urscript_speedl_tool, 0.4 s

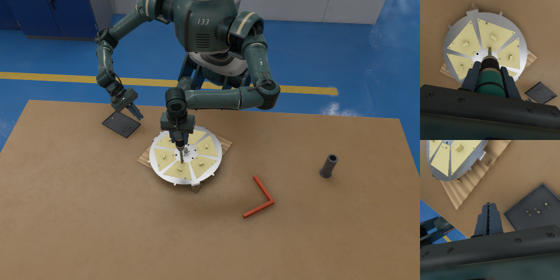R -303 1114 977, 58 74 -33, -78 40 -48, 2. L -109 983 750, -1 100 0, -99 -1 15, 36. Base. Camera 1173, 0 80 61, 100 0 0

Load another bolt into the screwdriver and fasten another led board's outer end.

speedl(in_tool([0.045, -0.063, 0.030, 0.35, 0.78, -0.90]), a=5) # right
rq_move(255) # right
speedl(in_tool([0.000, 0.000, 0.000, 0.00, 0.00, 0.00]), a=5) # left
rq_move(203) # left
set_base([0.000, 0.000, 0.000])
